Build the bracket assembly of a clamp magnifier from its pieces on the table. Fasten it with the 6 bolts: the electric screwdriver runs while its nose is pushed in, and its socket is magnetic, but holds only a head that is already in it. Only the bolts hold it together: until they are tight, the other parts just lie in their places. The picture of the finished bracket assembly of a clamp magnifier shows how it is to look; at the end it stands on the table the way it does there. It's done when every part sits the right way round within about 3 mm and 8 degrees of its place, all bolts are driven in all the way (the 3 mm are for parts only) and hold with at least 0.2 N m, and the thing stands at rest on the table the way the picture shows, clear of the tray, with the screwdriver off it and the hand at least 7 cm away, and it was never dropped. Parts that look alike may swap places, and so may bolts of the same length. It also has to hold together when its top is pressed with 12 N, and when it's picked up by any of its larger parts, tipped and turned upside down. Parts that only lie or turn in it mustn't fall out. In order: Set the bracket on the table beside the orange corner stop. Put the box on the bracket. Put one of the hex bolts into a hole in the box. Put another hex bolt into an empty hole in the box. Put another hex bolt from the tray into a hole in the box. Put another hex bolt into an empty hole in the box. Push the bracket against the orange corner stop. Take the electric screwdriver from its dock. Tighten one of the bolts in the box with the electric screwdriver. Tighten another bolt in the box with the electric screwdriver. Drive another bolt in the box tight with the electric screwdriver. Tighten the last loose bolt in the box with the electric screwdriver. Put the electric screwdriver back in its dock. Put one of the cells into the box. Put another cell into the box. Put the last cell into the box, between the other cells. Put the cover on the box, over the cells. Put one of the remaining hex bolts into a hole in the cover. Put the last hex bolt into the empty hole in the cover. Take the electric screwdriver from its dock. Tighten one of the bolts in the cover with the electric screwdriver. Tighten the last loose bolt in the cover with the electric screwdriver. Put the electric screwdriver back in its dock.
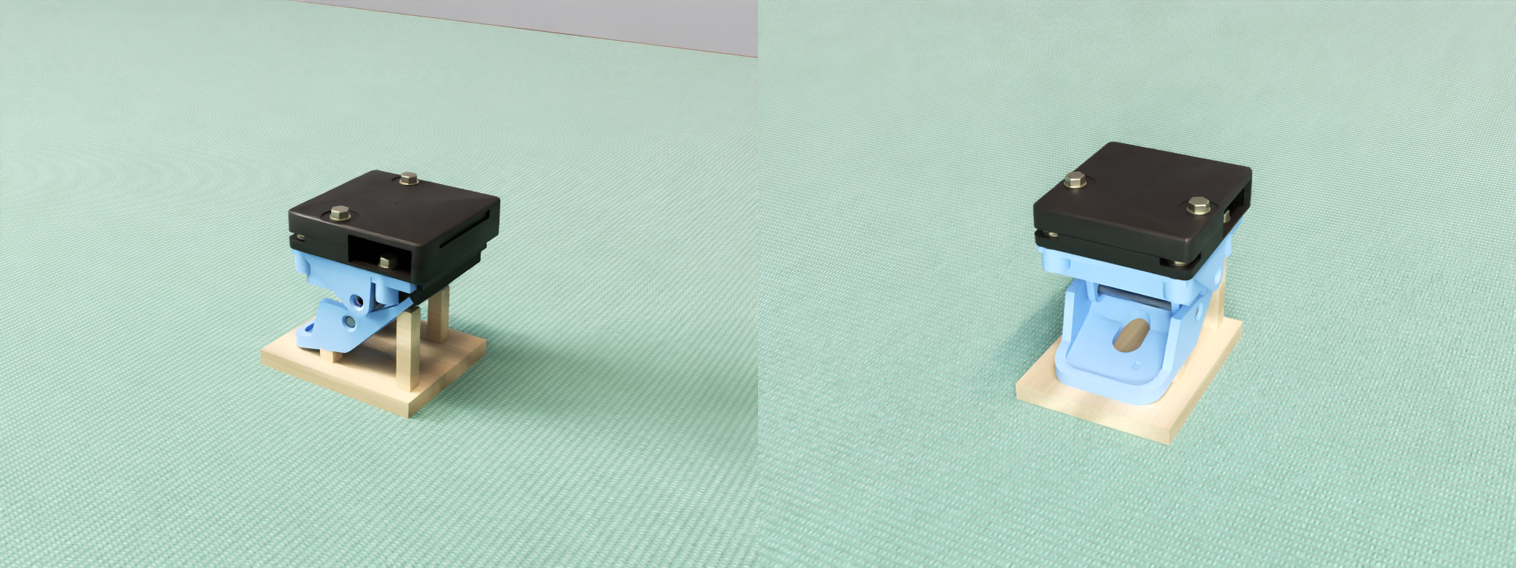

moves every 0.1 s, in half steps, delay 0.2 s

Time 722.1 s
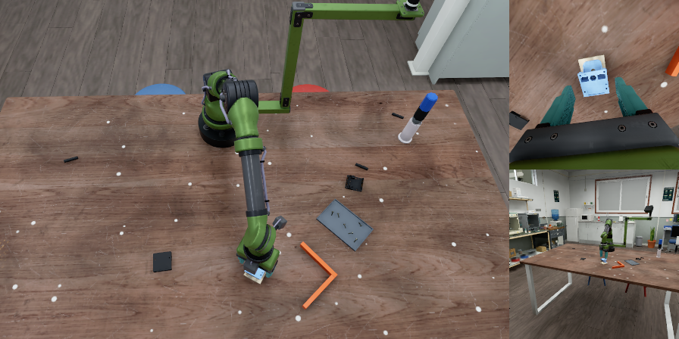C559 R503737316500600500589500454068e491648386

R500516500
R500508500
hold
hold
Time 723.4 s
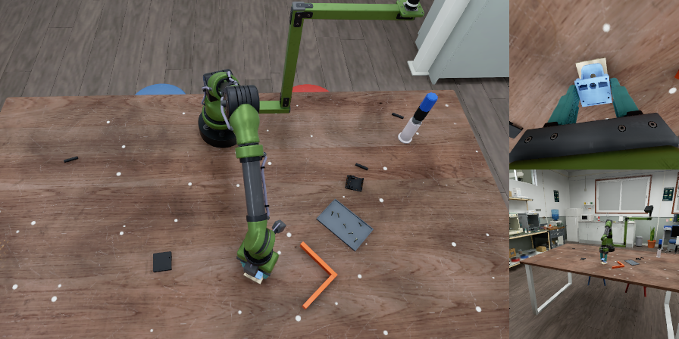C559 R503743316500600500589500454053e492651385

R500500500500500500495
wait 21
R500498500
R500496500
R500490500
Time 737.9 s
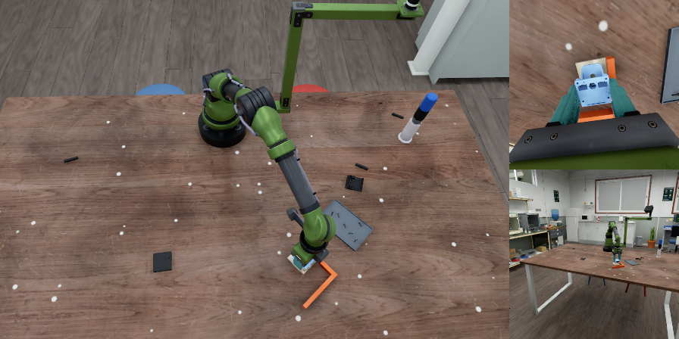C559 R536743324500600499572500569049e500654385

R497504504
hold
hold
hold
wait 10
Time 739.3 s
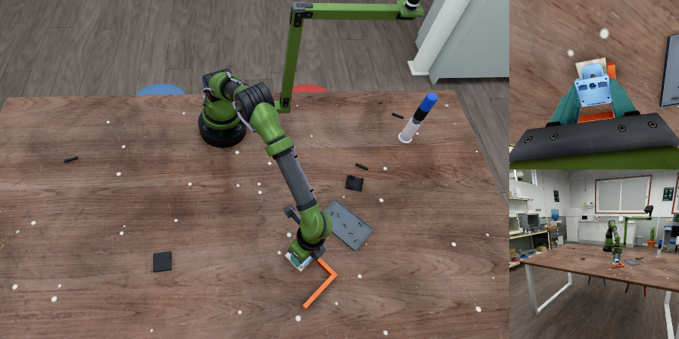C559 R535743325500600499572500569049e499652386

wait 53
R500504500
hold
hold
hold
hold
hold
hold
hold
hold
hold
R500504500500500500515
hold
hold
hold
hold
hold
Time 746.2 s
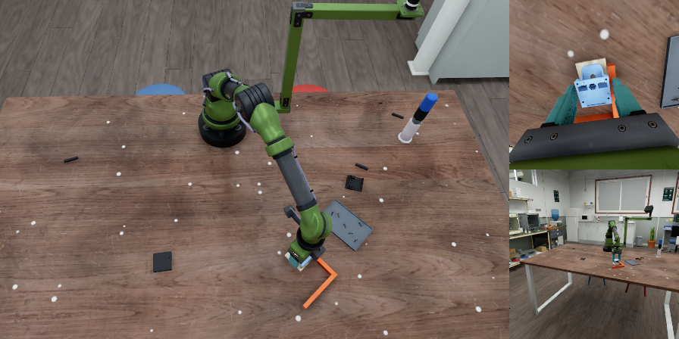C559 R535743325500600499572500569064e499652386

R500498500
R500494500
R500488500
R502478499
R503468501
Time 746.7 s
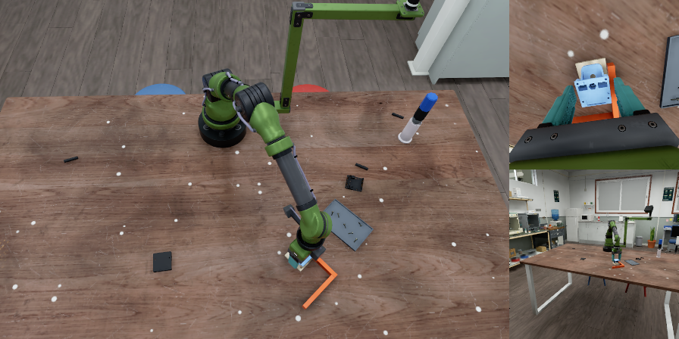C559 R535742325500600499572500569064e499652386

R503458505
R510452517500496500506
R525456536499490498500
R541466557499486498500
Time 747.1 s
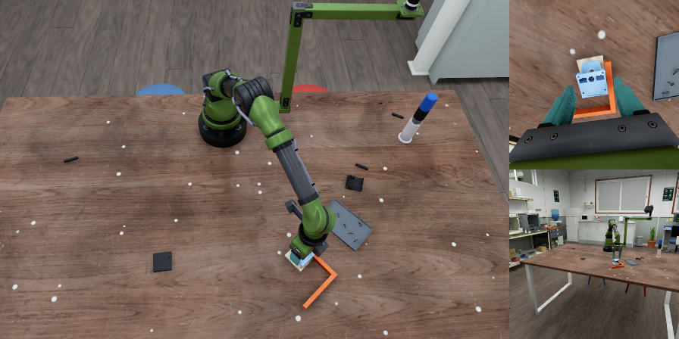C559 R536735326500600499572500569064e499650388

R553478571499484498500
R559486582501480497500
R562492587501478497500
R565494588499480498500
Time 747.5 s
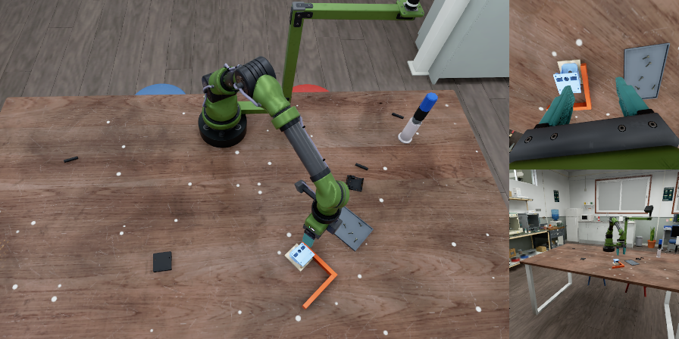C559 R545728339502600499564500577070e499642396

R565498588498480497500
R565500588498478497500
R565502588499480498500
R565508588501480497500
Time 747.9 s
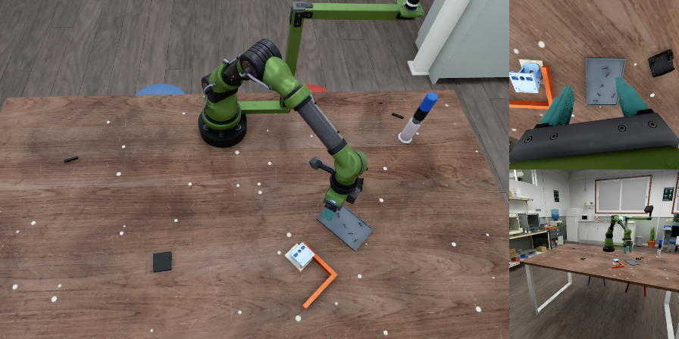C559 R559727358504600498551500586070e502638404

R564516586500480496500
R563526584498480497500
R554536577499482498500
R544538563499484498500
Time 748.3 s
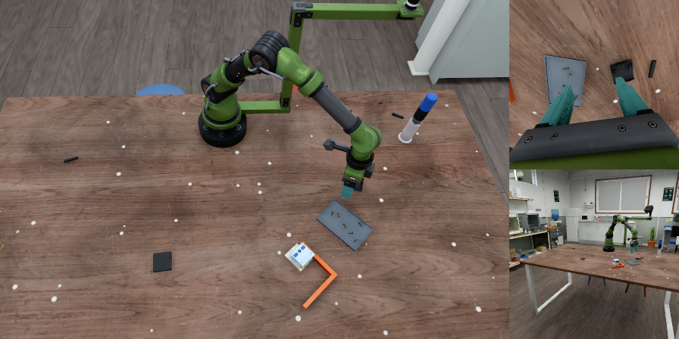C559 R573730377507600498537499593070e507637410

R529532539499490498500
R515522519
R506510506500498500500
hold
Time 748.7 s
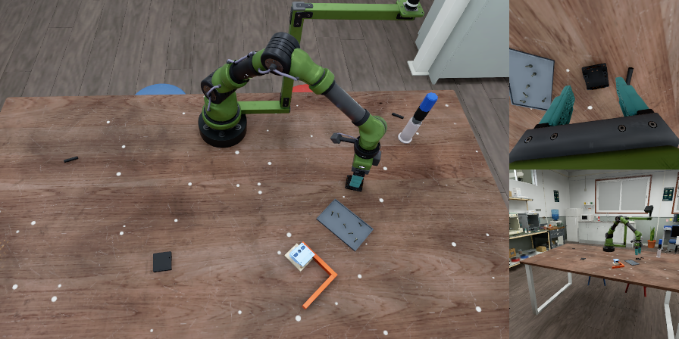C559 R582737389508600498528500596070e514640412

hold
hold
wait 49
R500504500
R500510500
